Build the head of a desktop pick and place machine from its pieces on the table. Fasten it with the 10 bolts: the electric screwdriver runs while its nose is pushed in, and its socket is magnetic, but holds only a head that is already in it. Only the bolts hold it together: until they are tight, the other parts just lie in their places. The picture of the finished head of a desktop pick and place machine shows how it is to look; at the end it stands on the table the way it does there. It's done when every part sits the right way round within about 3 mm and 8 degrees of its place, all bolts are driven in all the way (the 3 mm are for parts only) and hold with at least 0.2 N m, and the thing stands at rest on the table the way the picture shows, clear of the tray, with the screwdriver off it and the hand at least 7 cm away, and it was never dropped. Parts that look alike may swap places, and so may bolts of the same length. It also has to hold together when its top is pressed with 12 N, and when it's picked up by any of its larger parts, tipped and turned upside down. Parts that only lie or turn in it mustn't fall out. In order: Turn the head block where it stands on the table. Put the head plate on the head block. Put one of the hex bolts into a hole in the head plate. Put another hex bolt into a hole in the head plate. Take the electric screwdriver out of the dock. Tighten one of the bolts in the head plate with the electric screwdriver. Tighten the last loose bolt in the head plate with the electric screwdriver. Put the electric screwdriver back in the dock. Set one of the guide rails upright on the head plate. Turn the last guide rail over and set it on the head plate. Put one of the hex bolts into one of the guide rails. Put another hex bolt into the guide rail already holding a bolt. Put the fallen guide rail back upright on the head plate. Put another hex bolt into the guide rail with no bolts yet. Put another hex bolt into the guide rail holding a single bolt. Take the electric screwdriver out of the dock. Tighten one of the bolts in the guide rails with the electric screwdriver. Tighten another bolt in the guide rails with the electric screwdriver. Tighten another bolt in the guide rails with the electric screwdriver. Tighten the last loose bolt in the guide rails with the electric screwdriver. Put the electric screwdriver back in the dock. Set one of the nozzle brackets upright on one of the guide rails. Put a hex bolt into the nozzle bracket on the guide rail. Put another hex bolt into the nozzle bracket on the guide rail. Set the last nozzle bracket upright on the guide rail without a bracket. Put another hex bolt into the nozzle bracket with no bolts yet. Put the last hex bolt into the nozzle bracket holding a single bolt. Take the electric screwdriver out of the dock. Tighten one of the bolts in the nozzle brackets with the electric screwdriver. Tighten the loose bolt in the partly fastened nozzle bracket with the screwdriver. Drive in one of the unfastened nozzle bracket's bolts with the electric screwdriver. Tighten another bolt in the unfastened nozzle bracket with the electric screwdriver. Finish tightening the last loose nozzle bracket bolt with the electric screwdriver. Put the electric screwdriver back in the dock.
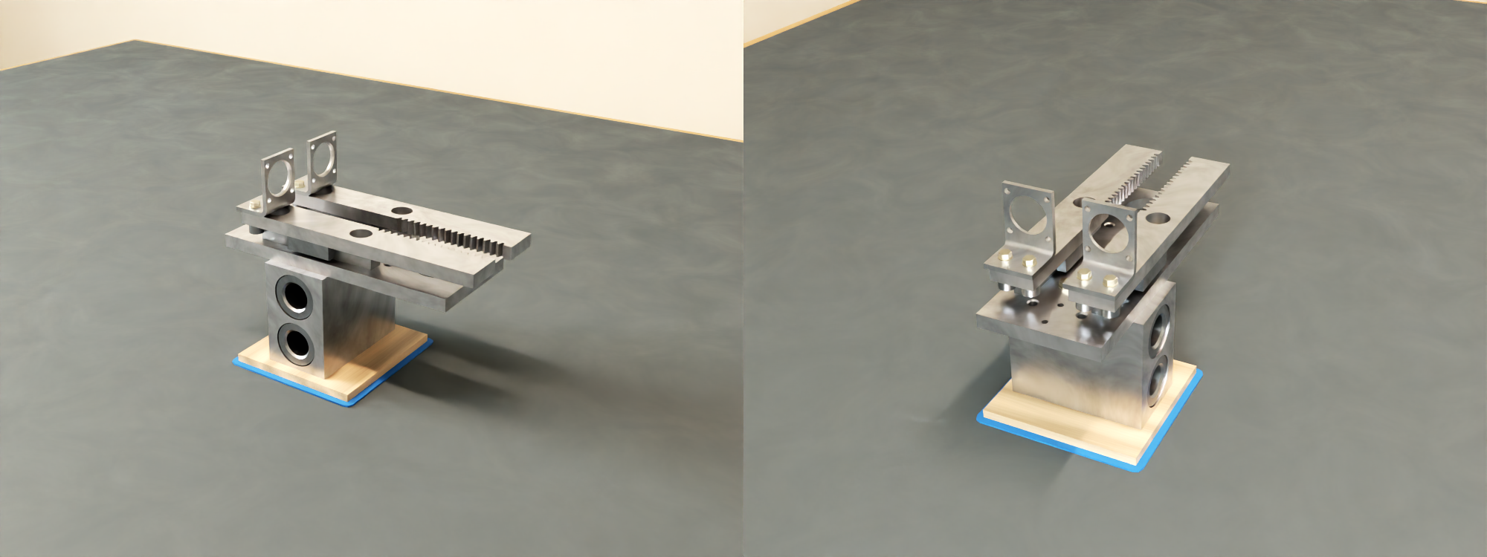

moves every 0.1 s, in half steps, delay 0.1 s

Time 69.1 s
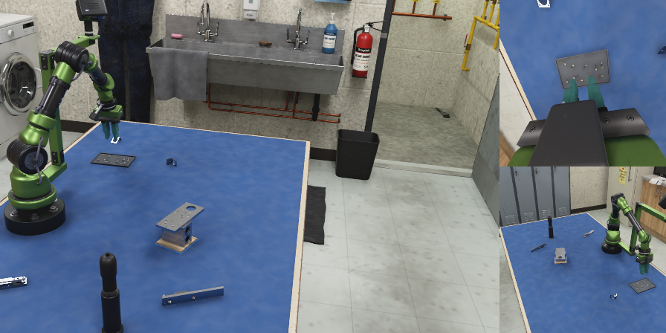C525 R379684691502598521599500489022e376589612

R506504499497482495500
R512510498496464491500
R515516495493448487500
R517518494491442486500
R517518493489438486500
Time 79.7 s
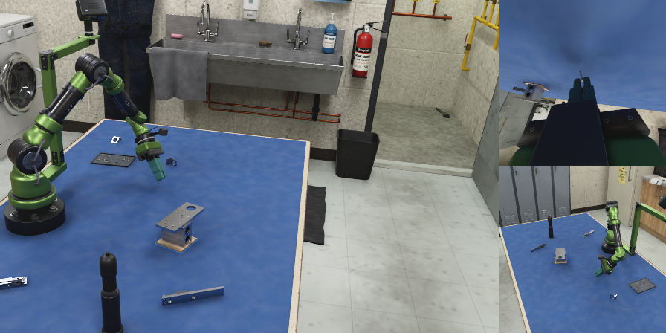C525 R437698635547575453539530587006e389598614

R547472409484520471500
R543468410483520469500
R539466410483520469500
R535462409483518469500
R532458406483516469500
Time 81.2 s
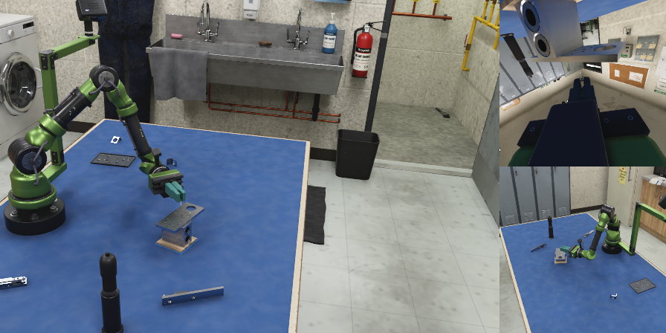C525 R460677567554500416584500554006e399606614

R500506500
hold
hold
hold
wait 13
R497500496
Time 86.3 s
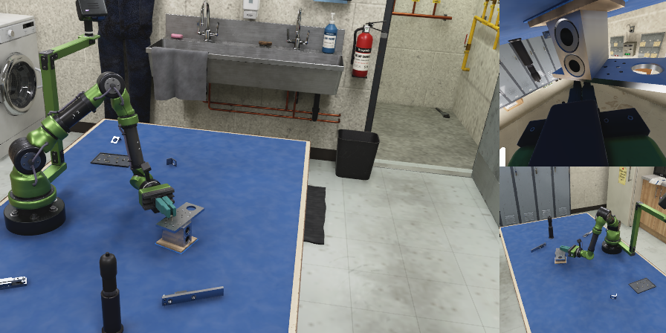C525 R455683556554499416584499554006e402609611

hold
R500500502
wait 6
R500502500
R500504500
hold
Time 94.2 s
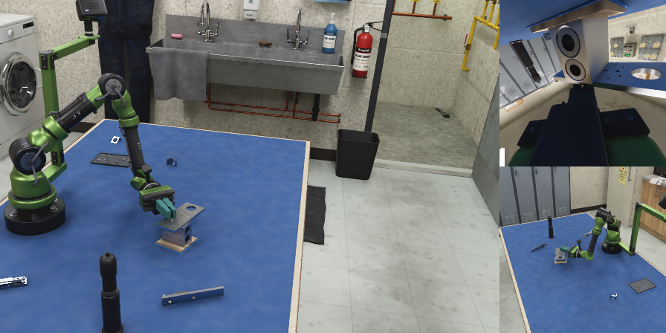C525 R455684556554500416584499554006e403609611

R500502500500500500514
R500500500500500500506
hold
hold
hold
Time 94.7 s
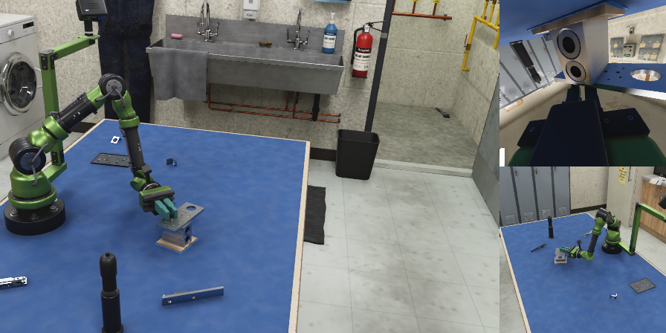C525 R455684556554500416584499554020e403610612

hold
R498496502
R497488507
R492476512
R489462517
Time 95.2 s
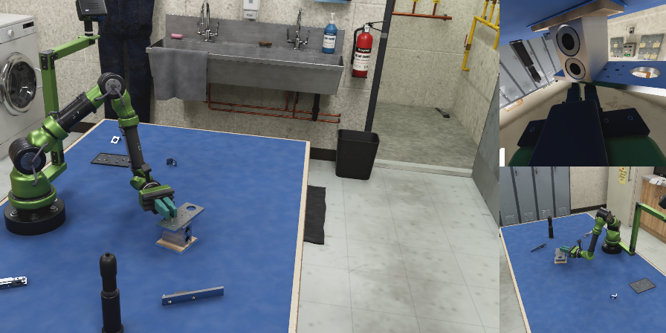C525 R455683557554500416584499554012e402609612

R488464533508500498500
R492482561522500498500
R494506581532500498500
R494524591536502499500
R490536594536502499510
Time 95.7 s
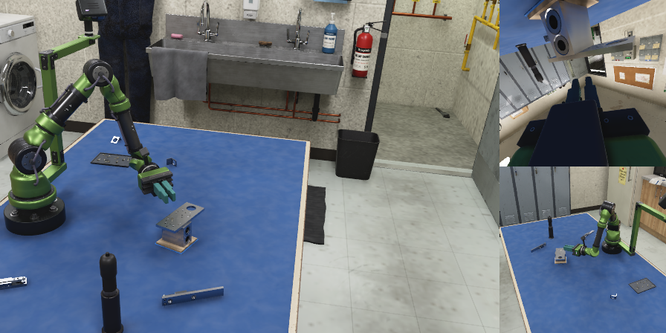C525 R452678572554514417584488553012e392598610

R485542595535502501500
R478544594533502501500
R474542595533502503500
R470540596534504505500
R468538596532504506500e503506505
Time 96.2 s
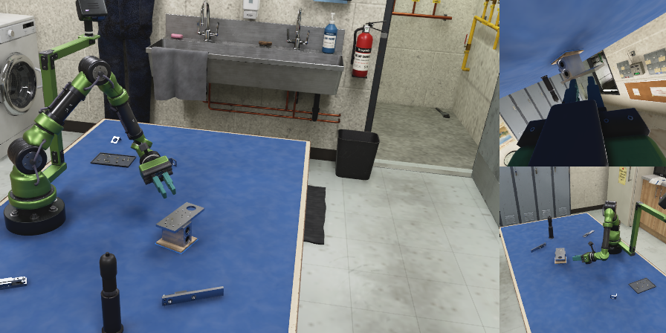C525 R447688596552538423585475546022e391599613

R464534595532504506500
R458530594532504508500
R454526593530506508500
R449520592529506511500
R449518590529506511500
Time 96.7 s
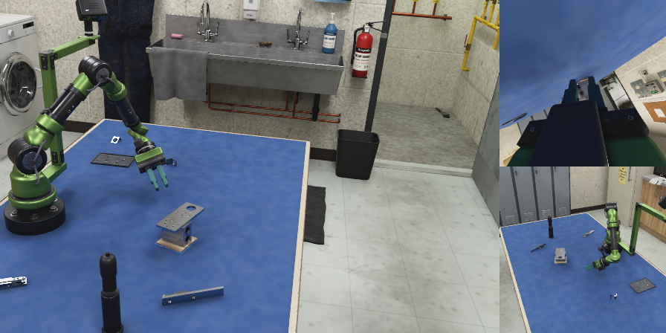C525 R435698625545564437590468531022e390600616

R448516588529506511500
R444514587527506513500
R437512584526506515500
R433508581526506515500
R430504579526508515500
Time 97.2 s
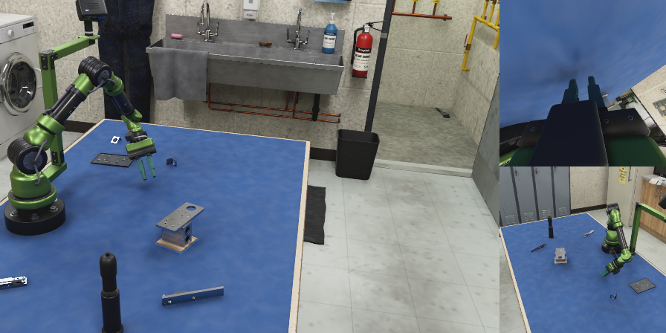C525 R421701646534581452594472520022e389601618

R430500577524508516500e503506505
R427496574524508518500
R427494572522508518500
R425494572522506520500
R422494569520506520500
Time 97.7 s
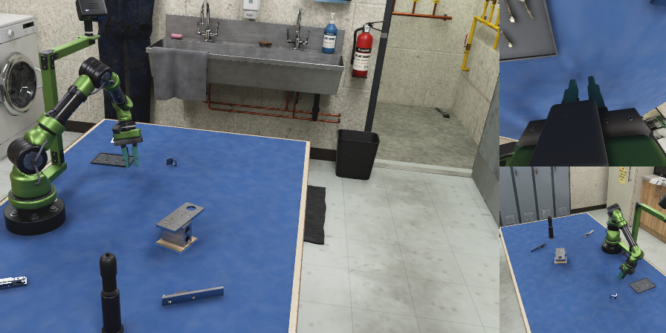C525 R402701667518594470598484508022e389603620

R424492560518508519500
R438502547515506515500
R460520533513504512500
R479526518
R491518506
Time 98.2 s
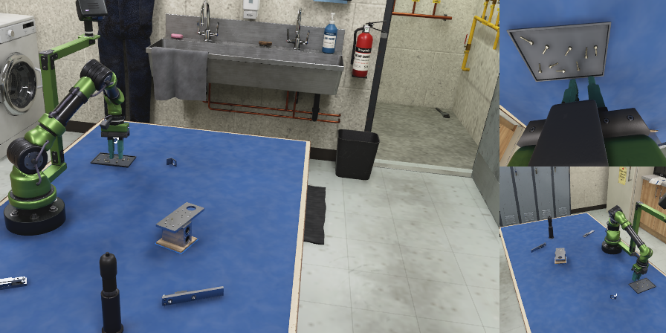C525 R384701682502599484600499501022e389606624

R498508500500500502500
R502502500
hold
hold
hold
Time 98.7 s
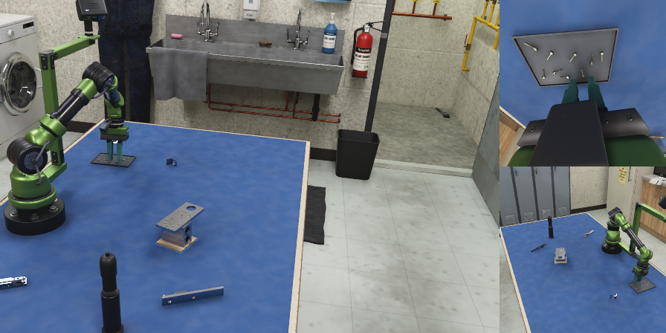C525 R383704683500599485600500500022e390607625

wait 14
R500502500500500500489
R502506500
R502510500500498500500
R502512500
R500512500
R500510500
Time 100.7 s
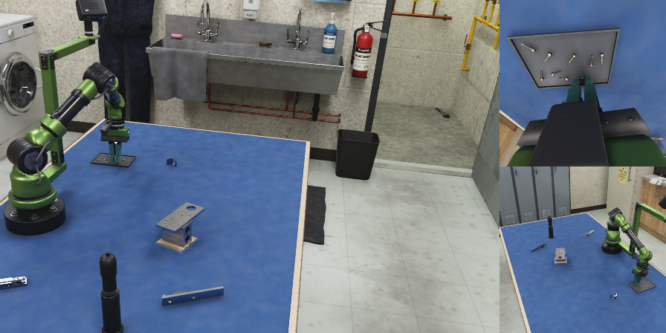C525 R384706683500599485600500501011e390608625

R500508498
hold
R500504500500500500489
hold
hold
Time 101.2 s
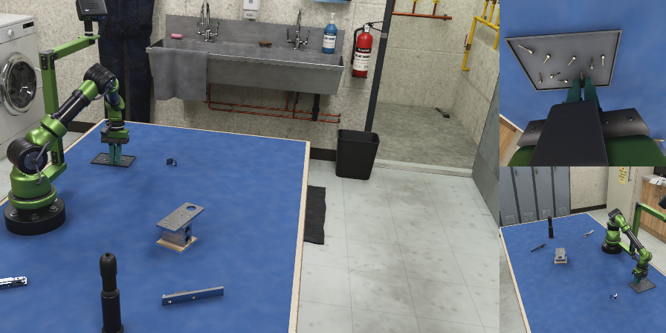C525 R383707683500599485600500501011e390609626

hold
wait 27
R504500497
R504486497500500498500
R514472491497498496500
R541472471492494489500
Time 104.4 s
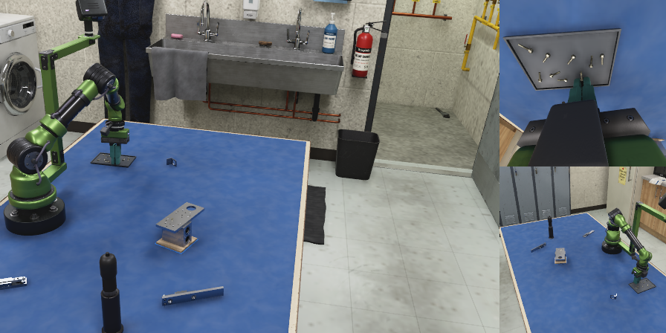C525 R384705682501599485600499502006e390607624

R572482451486490482500e502482479
R585494438482488479500
R591498435479488478500
R590496433479488478500
R588494431479486478500
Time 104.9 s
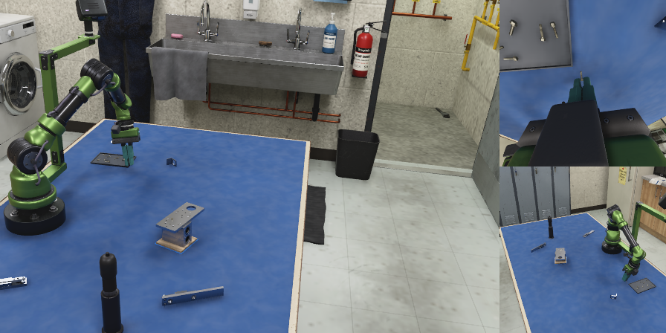C525 R402702669517595473598485511006e390604620

R583498426476486480500
R581498424476488480500
R578494423474488483500
R574488422474488483500
R571484418472490483500
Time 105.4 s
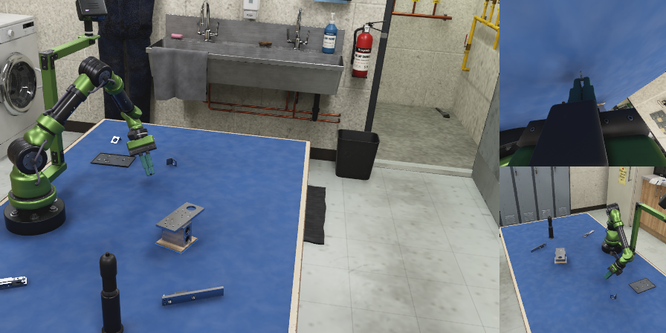C525 R425701649538582457592472528006e390601618

R569480417471490486500e506496489
R566476415469488486500
R562472412469488488500
R558468413467490488500
R554464414467492488500
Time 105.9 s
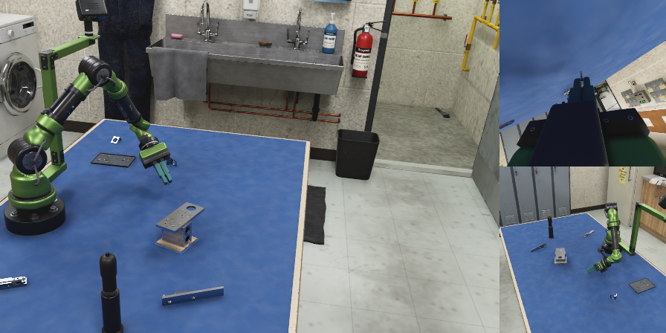C525 R445694623554560441583471547006e391599614

R550458412465492491500
R549456410463492491500
R545456409462492493500
R541456408462492493500
R538456407460494496500
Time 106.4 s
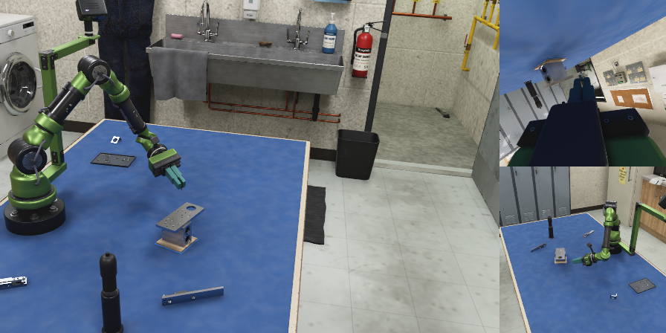C525 R459683599563533430577484561006e391598612

R534460405458494496500
R530472406457494499500e524516497
R525488413459496500500
R516508436469498500500
R506522460482498500500
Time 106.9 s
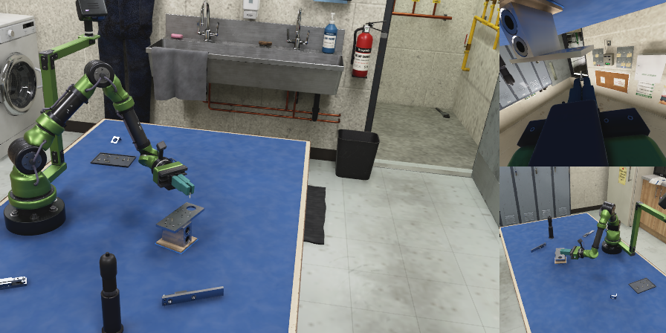C525 R467676574567504426574507567006e397604612

R502520481492498500500
R501514496
hold
hold
hold
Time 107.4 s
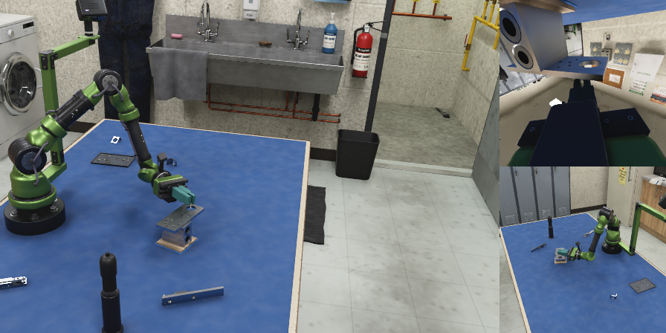C525 R467679571568500426573511567006e400607614

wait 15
R494500493
R488500482
R484498473
R481500469
R482504471
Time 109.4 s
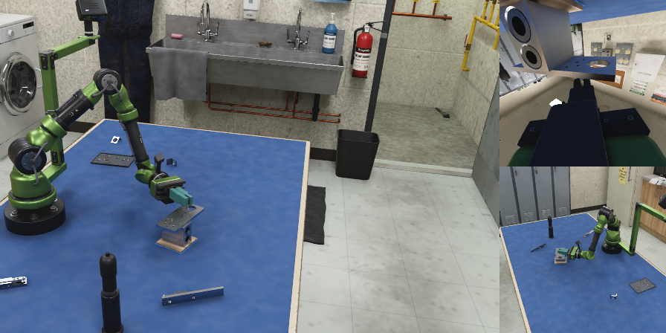C525 R465679566568500426573511567006e399606612

R485508478498500498500
R491510486
R497510495
R500508498
R500506502
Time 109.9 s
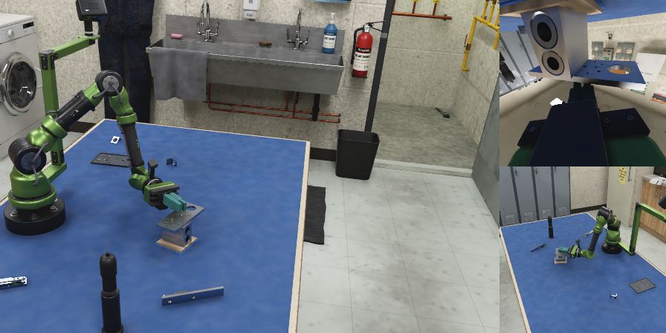C525 R462681562568499426573511567006e401608613

R500504502
hold
R502502500
hold
R500502500
hold
R498502500
hold
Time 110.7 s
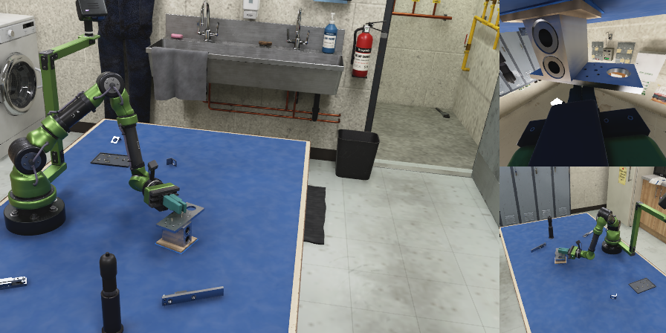C525 R462682562568499426573511567006e401609613

R500500498
R502500498
hold
R502502500
R502500502
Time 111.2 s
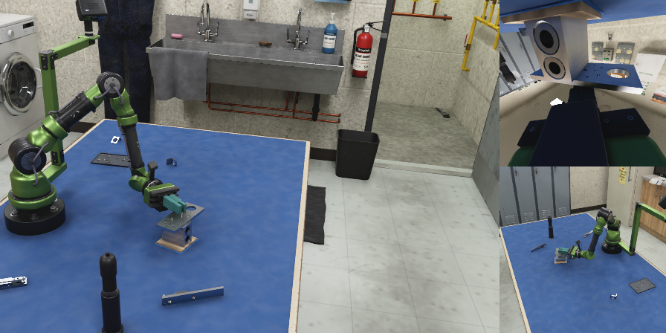C525 R462683562568499426573511567006e402609613

hold
R500498502
R498498502
hold
R498500500
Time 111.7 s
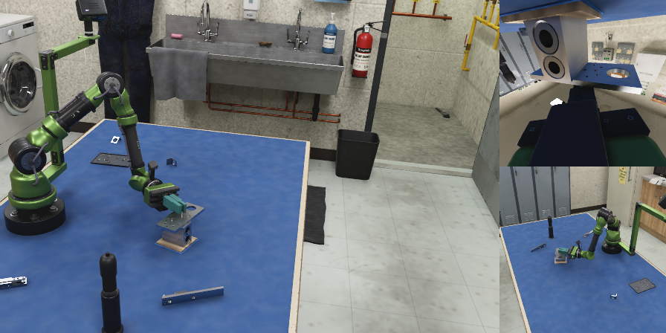C525 R462682563568499426573511567006e401609613

hold
R500500498
hold
hold
R500502500
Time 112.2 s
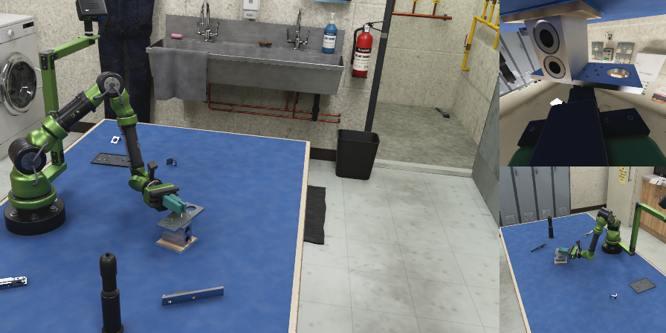C525 R462682562568499426573511567006e401609613

hold
hold
hold
hold
hold
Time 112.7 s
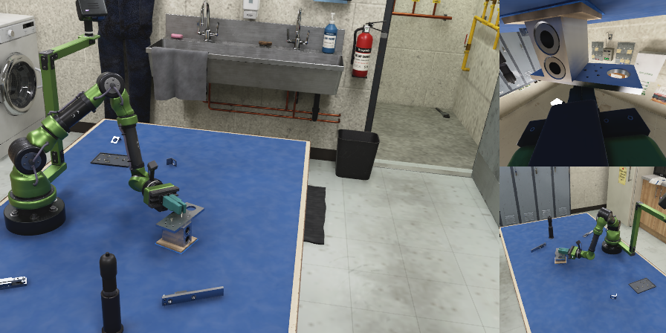C525 R462683562568499426573511567006e402609613

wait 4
R502502500
hold
R500502500
R500502500
hold
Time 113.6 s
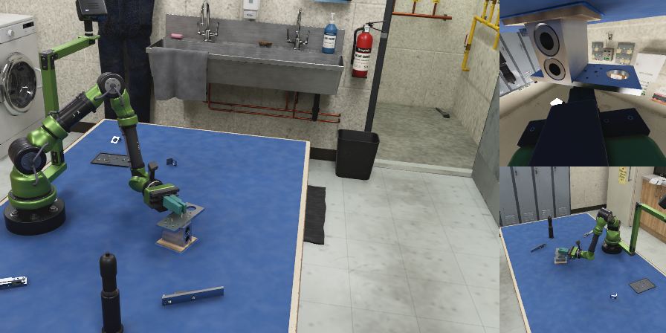C525 R462683562568499426573511567006e402609613

hold
hold
hold
hold
hold
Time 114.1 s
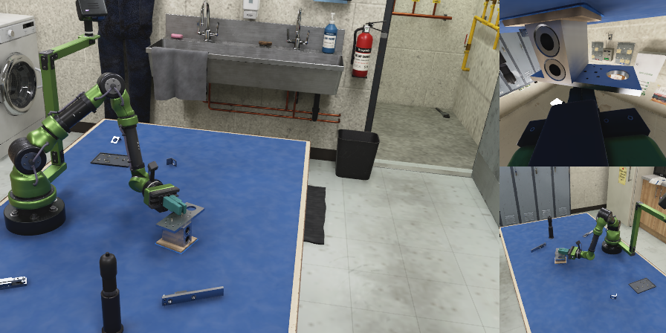C525 R462683562568499426573511567006e402609613

hold
hold
hold
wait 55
R500502500
R500504500
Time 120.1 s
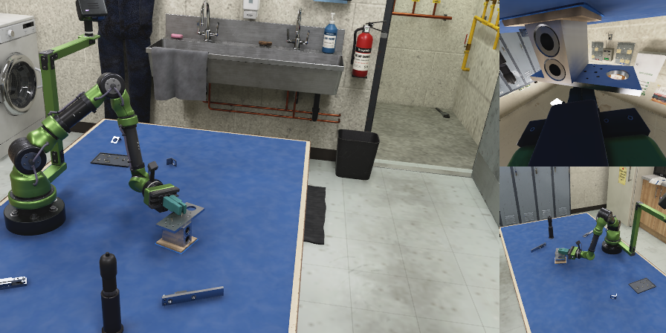C525 R462683562568499426573511567006e402610613

R500504500
R500504500500500500514
R500502500500500500506
hold
hold
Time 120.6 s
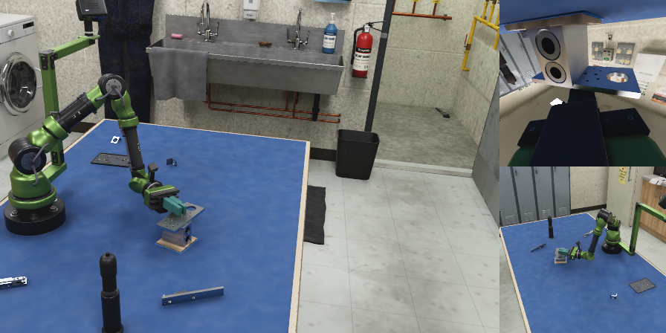C525 R462684562568499426573511567010e402610614

hold
hold
hold
R497494505
R494486509
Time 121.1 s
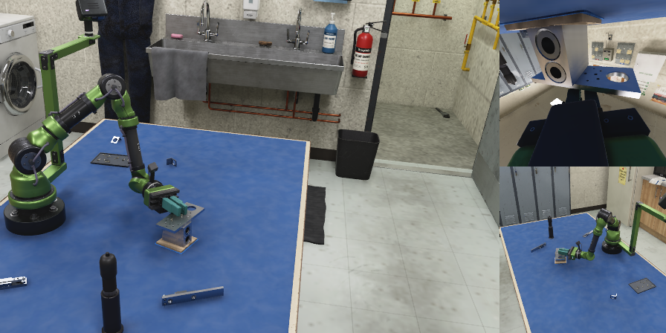C525 R462684562568499426573511567012e402610614

R490470510502502500500
R484454509502504500500
R475452477507518494500
R466458431517538484500
R462468404522552479500
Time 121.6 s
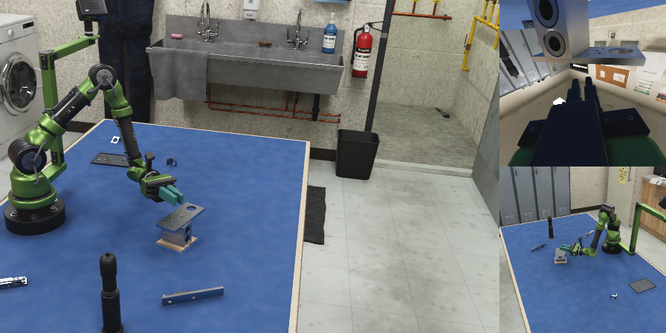C525 R457674560560500420580506560012e396600608

R461476400524556479540e506476440
R460482402526558476540
R457484407527558474540
R454490413527556472540
R452494422527554472534
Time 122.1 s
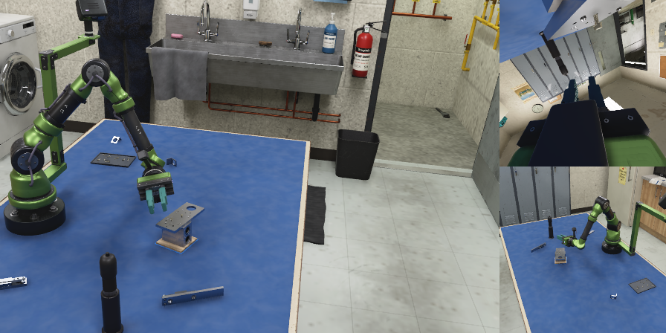C525 R446668534513515402597476509037e396594593

R450498433527554470500
R454502442526554468500
R457504450526554466500
R460502455525552464500
R465500458525550462500
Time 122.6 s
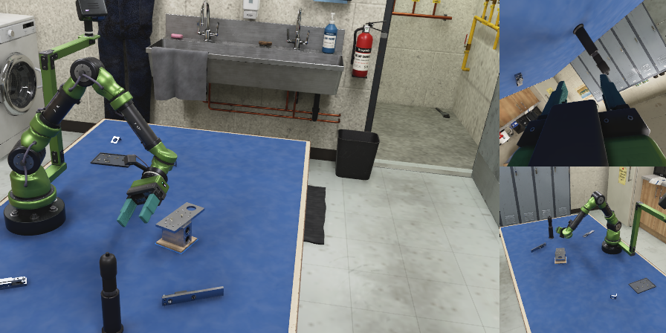C525 R433668517472541413576454454064e394591580

R472500461525550460500
R478498462522550459500
R485494464520548457500
R490490463519548455500
R494486462517546454500
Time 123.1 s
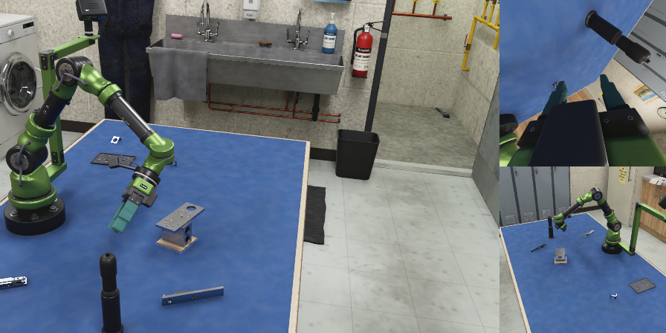C525 R427668507460568439531448421064e390589571

R500478459515546454500
R505470456515544452500
R507462454512544451500
R507460452510544449500
R505460446508542447500
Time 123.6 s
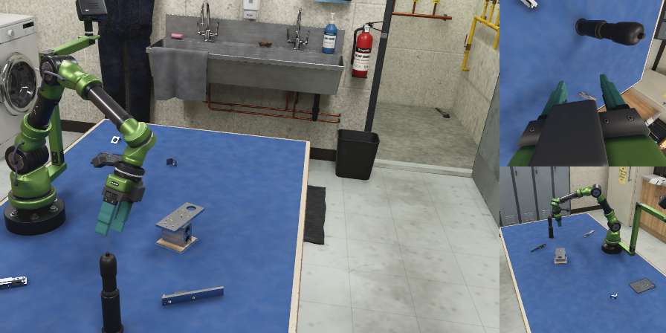C525 R428660495479592468466462414064e382586561

R506458440505542446500
R507462435503540446500
R509470433502538449500
R508492441500528461500
R507520456501518475500
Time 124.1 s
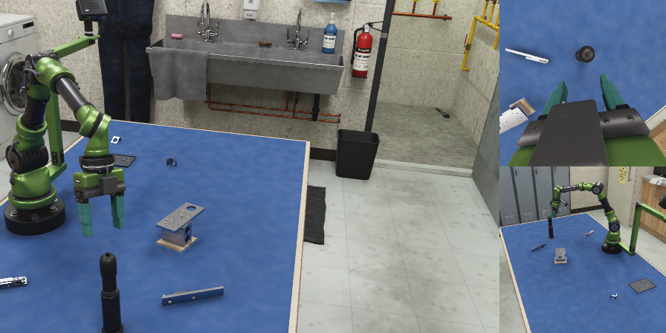C525 R429650478515595474425493434064e375585555

R507526474500508488500
R504518489499502496500
R502508498
R500504500500500500500
R500500500
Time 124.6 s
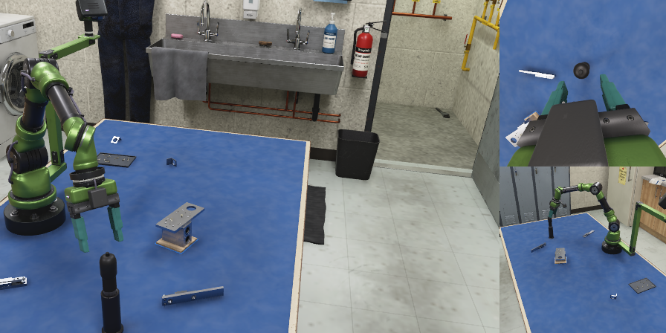C525 R431655473521594473421500438064e376586552

hold
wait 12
R500502500
R504512497
R505526493
R508544488
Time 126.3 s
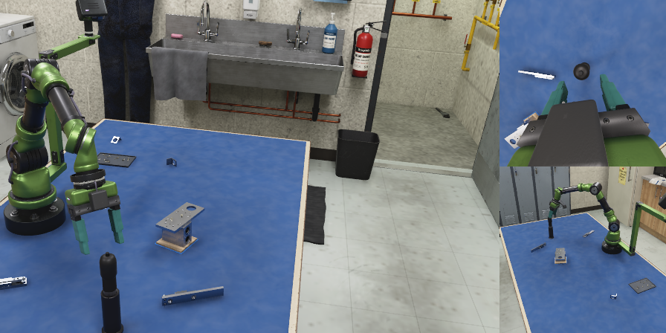C525 R431656472521594473421500438064e377587552

R513556485
R515558485
R513552485
R510540488
R506532491
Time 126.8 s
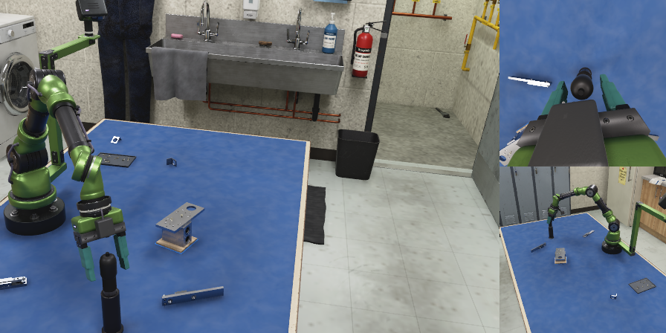C525 R435671468521594473421500439064e382592545

R505522495
R504512497
R502506500
R500502500
hold
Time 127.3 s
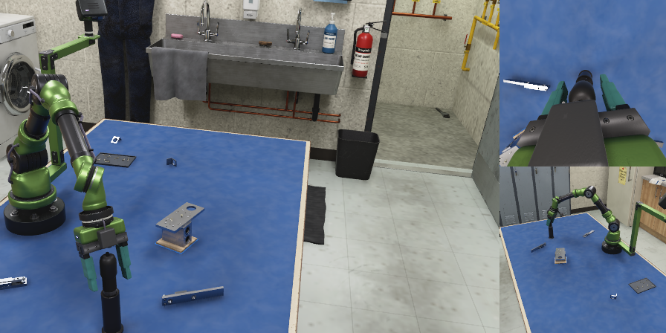C525 R435675467521594473421500439064e384594544

R500500500500500500460
R500500500500500500460
R500500500500500500460
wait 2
R500500500500500500460
R500500500500500500490
R500500500500500500490
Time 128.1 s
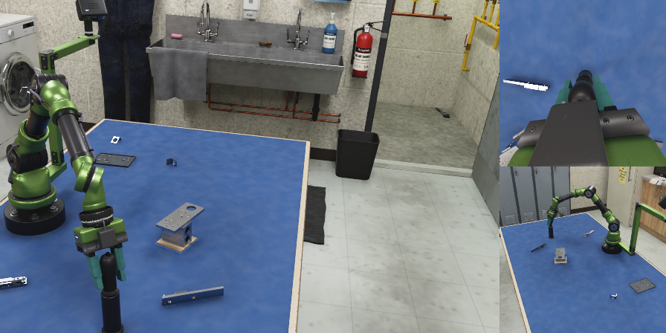C525 R435675467521594473421500439040e384594544

R500500500500500500490
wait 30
R500496500
R500486500
R500474500
R500464500
R498452500
R497434496
R497420495
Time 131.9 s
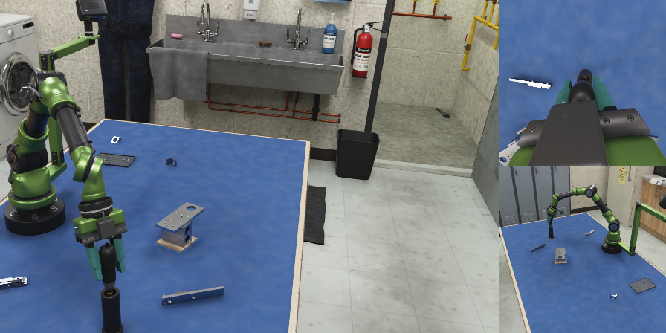C525 R435668467521594473421500438040e382592546

R498412498
R503414505
R512424520500498500500
R524440540502494500500
R538466566502492500500
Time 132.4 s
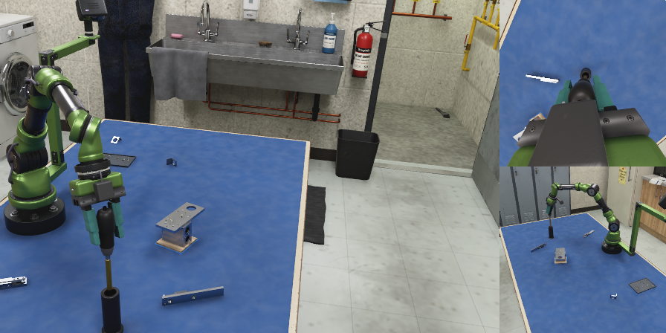C525 R436646469521594473421500438040e380589549

R548488584502490500500
R551496590502488500500
R548496588504488499500
R543498589502488500500
R535498593502488500500
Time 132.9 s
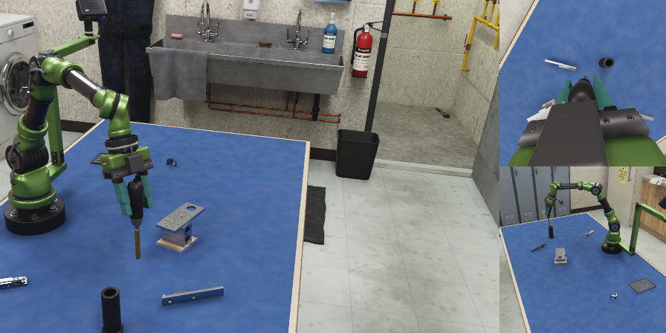C525 R449641492524594478428502430040e378585560

R530494598502488500500
R526494599502486500500
R520498600500486500500
R514500601500486500500
R509498604500486500500
